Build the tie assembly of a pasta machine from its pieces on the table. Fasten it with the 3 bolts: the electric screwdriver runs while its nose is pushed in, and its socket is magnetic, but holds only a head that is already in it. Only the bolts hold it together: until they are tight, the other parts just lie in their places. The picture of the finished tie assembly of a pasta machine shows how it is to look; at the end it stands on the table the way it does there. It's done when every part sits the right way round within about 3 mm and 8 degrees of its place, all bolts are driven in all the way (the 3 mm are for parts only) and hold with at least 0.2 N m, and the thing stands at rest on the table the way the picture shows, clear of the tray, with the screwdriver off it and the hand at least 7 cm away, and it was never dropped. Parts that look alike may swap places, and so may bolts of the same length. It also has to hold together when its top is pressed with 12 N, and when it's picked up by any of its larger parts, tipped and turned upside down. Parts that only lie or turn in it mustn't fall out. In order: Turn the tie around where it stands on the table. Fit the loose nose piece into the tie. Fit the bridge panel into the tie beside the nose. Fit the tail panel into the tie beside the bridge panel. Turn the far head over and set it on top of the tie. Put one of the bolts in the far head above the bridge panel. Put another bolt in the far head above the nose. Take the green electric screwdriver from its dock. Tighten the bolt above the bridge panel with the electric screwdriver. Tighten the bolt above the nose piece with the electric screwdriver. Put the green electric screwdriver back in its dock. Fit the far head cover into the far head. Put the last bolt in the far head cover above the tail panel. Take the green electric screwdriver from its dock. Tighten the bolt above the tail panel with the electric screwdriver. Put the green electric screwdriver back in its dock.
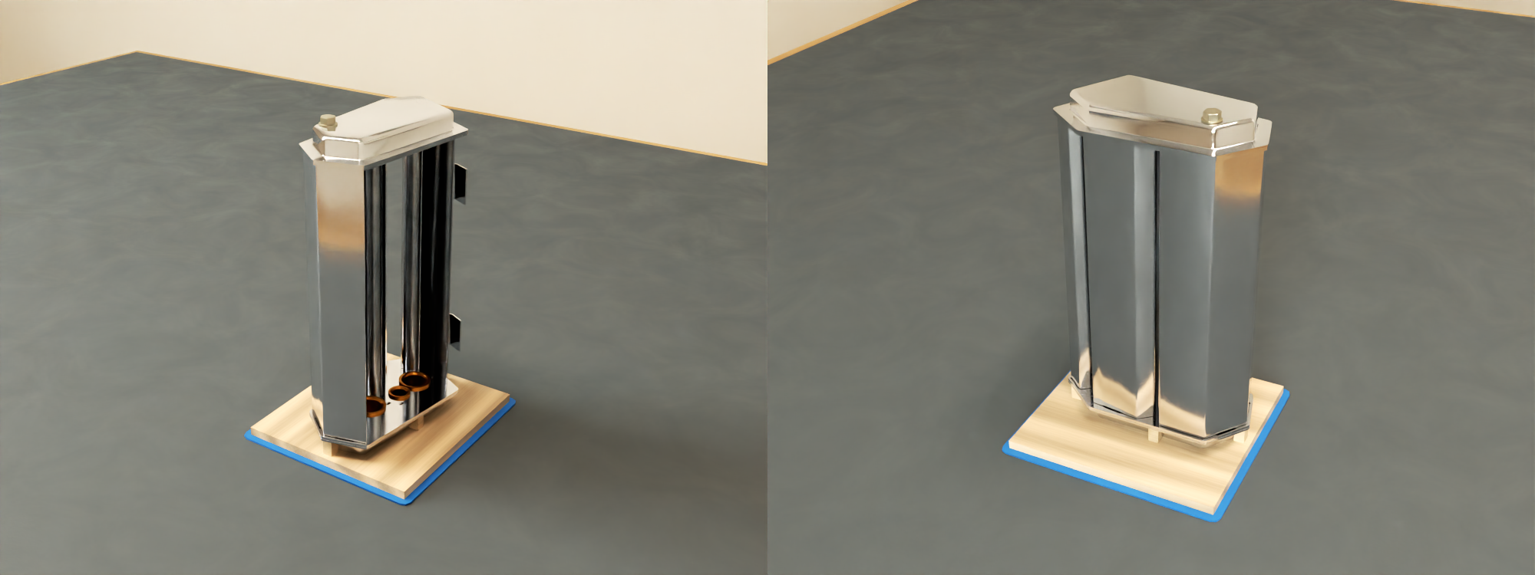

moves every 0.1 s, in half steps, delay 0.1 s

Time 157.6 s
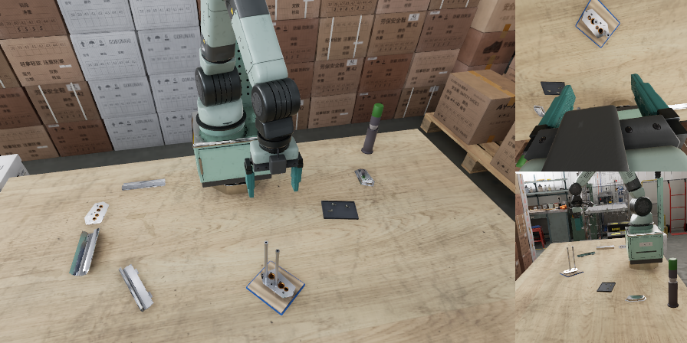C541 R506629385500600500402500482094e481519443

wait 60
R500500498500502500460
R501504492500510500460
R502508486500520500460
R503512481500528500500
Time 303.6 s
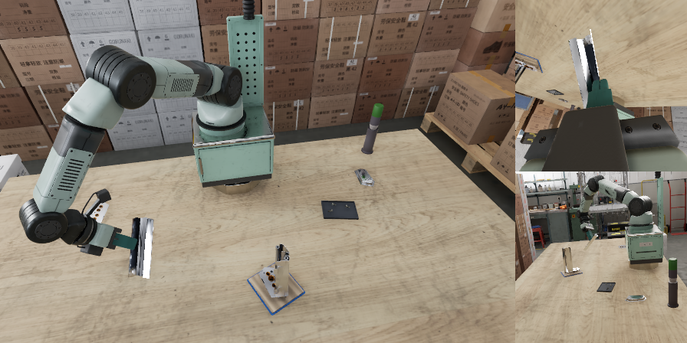C541 R421668375545580540414526544000e433566398

R594496480536508496500
R594496480536508496500
R593496484534508494500
R595498486535508492500
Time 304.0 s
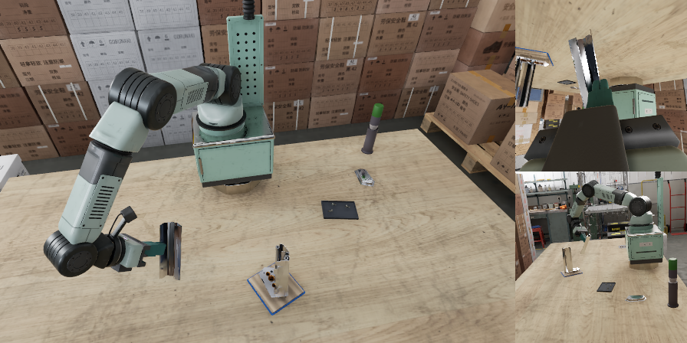C541 R441667371549566557418515554000e444575391

R591502487535508492500
R593504486535508490500
R587504489533508488500
R584504492531508489500
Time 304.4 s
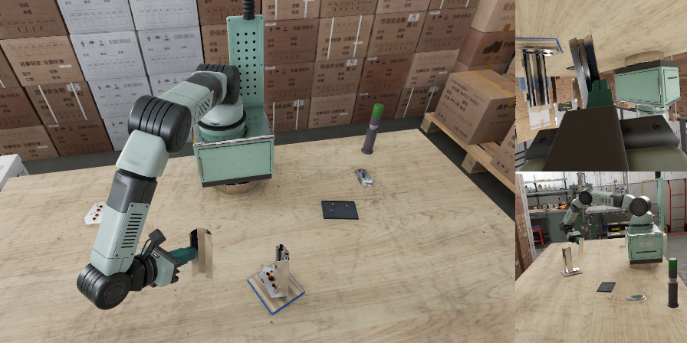C541 R461667369557546568422505562000e450587386

R564502493523508492500
R546500494517506493500
R522498496
hold
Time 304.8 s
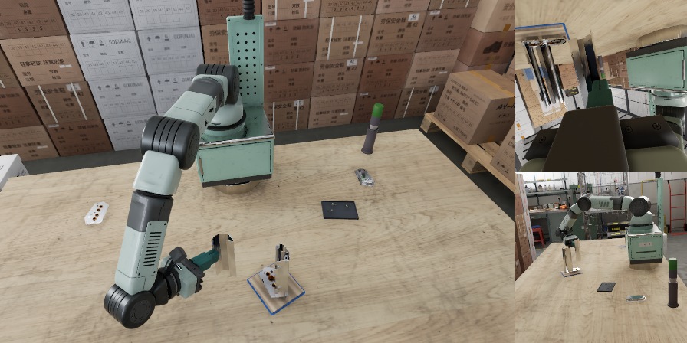C541 R471668368561534571424500565000e453594384

hold
R500500500
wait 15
R505500503
R522502512
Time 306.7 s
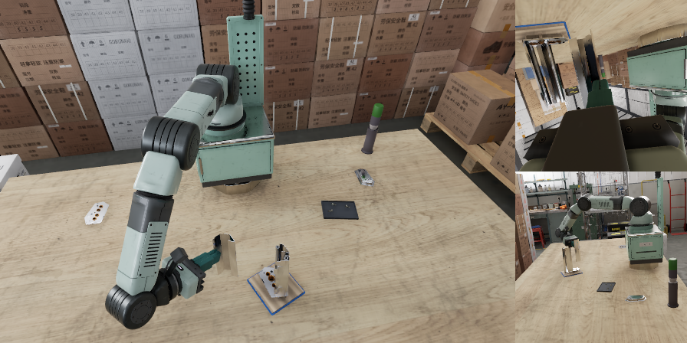C541 R472668368561534571424500565000e453594384

R542502523
R561504536
R568508541e545466501
R569508539
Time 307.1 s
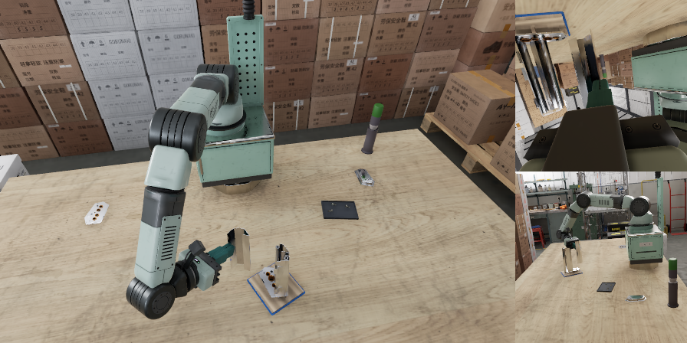C541 R484669375561534571424500565000e461587385

R562506528
R549506504
R540506485
R533506478
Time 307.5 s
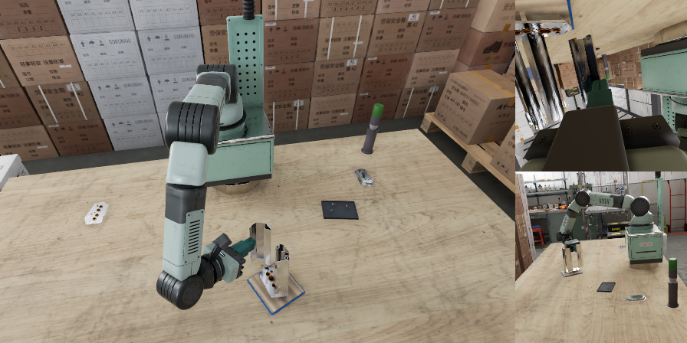C541 R494670377561534571424500565000e466585385

R523504480
R515504483
R511502490
R506502497498500502500
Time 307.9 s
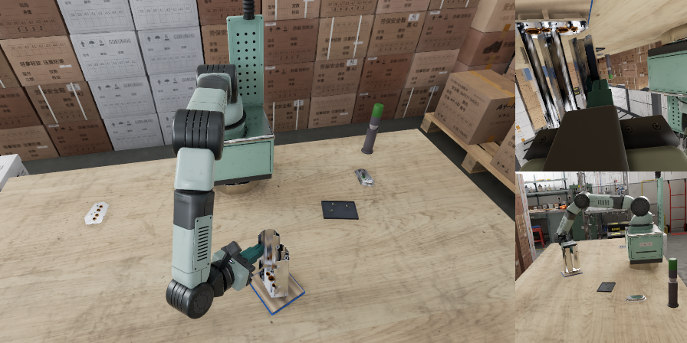C541 R499671373561534571424500565000e469589384

R502502500496500503500
R502500500495500505500
R502500500495500507500
R502500500495500507500
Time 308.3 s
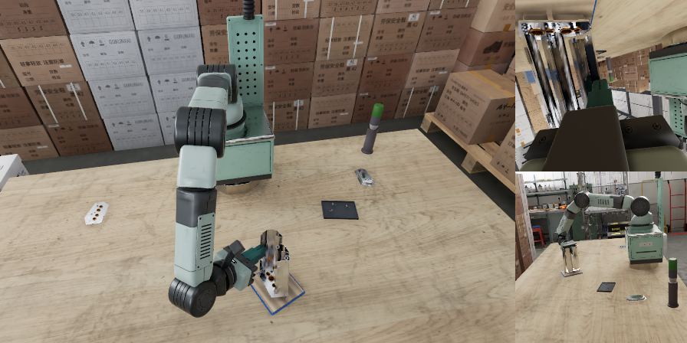C541 R500671373560539570424499565000e470586385

R500502500495500505500
R500500500497500505500
R502500500
hold
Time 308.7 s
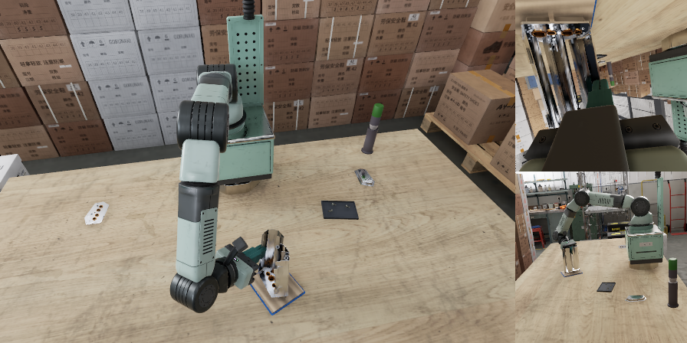C541 R500672373558543569424498565000e471584385

hold
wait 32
R500500498
hold
hold
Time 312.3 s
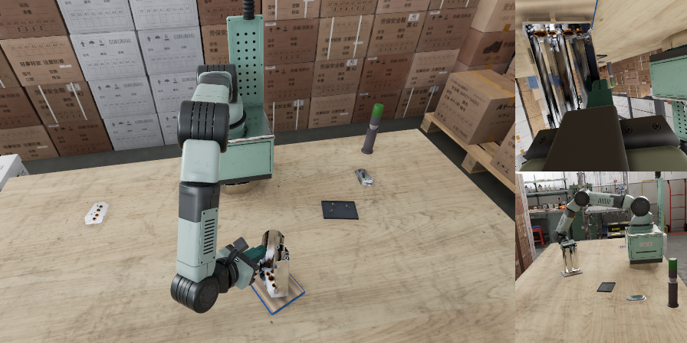C541 R500672373558543569424498565000e471585385

R500502500
hold
R498502500
hold
R500502500
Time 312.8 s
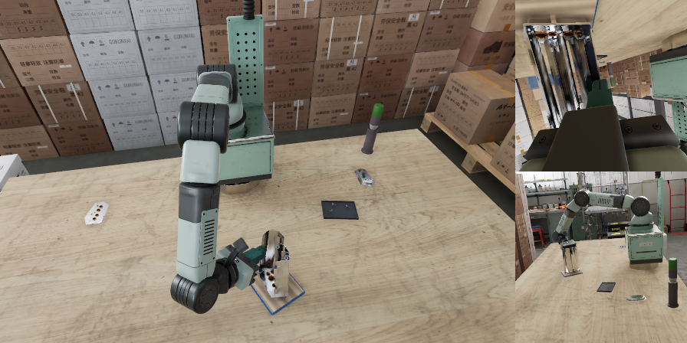C541 R500672373558543569424498565000e471585385

hold
R500500500
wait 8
R502502502
R503502504498498502500
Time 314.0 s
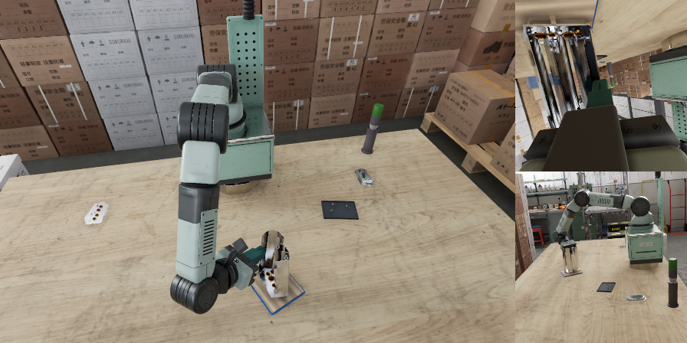C541 R500672373558543569424498565000e471585385

hold
R501504504500500500500
R499504504
R501502504
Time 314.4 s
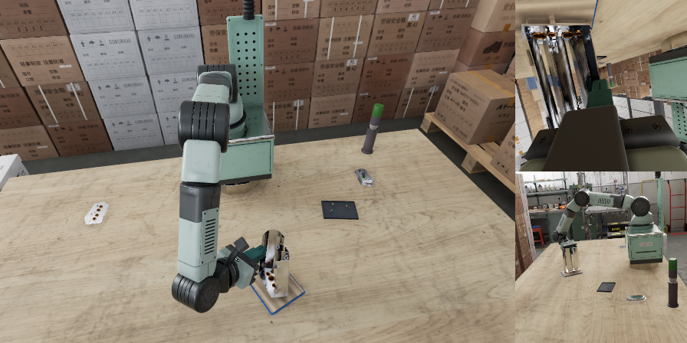C541 R500673374558543569424499565000e471585385

hold
R502502502
R504502501
R504504499
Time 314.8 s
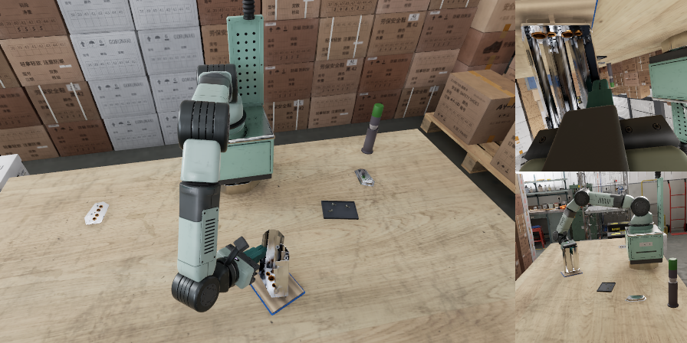C541 R500673374558544569424499565000e471584385

R504504499
R502502500502500498500
R500502498503498495500
R498502498503498495500
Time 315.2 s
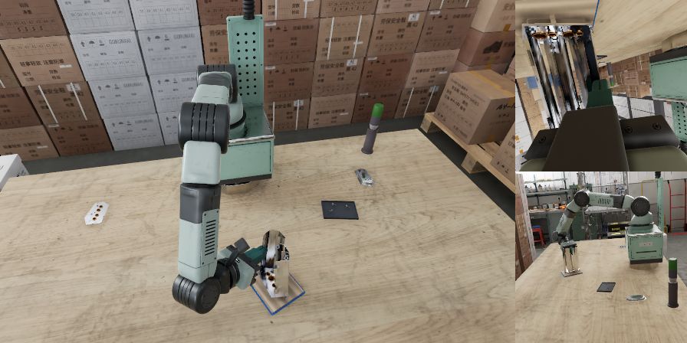C541 R500673373558542570424499565000e471585385

R498502498503498495500
R497502496505498495500
R498502498503502495500
R498502500502504498500
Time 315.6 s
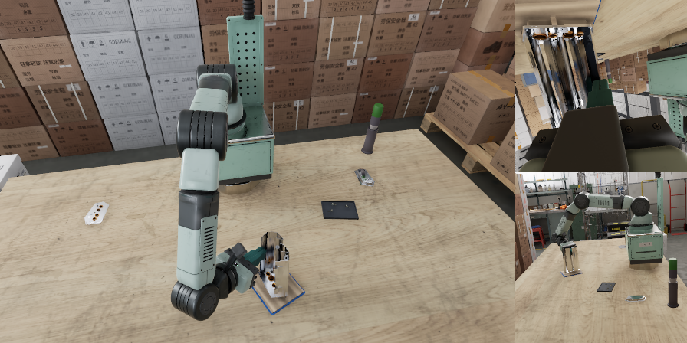C541 R500673373559538571423499564000e470589384

R498502500502506498500
hold
hold
R500502500
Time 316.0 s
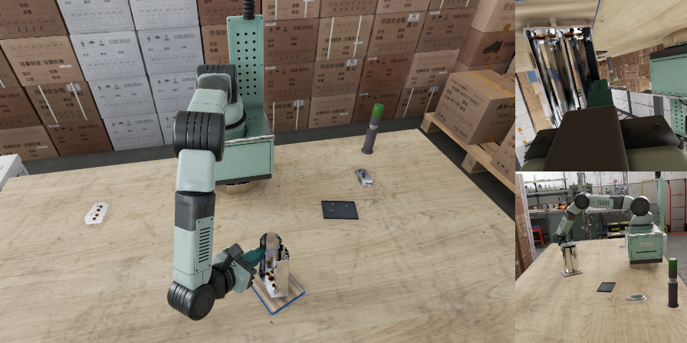C541 R499673373561537570425500566000e469589384

R500504500502498498500
hold
R500502500500498500500
R498502500
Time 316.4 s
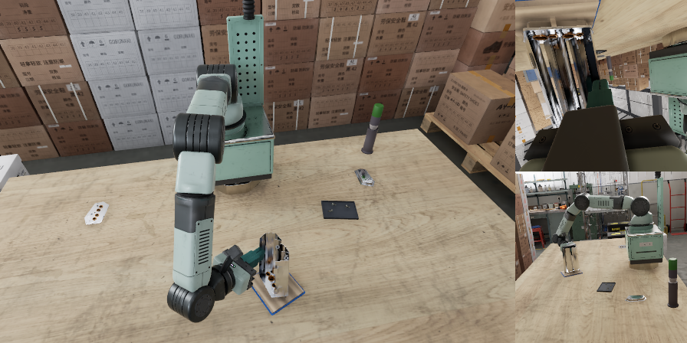C541 R499673372561535571424500565000e468591384

R498502498
R498504498500500500500
hold
R498502500500500498500
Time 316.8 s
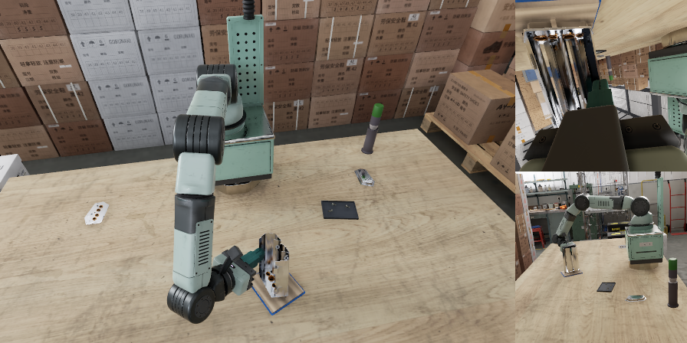C541 R499673372561535571424500565000e468592384

R500502500
hold
R502502500500500502500
hold
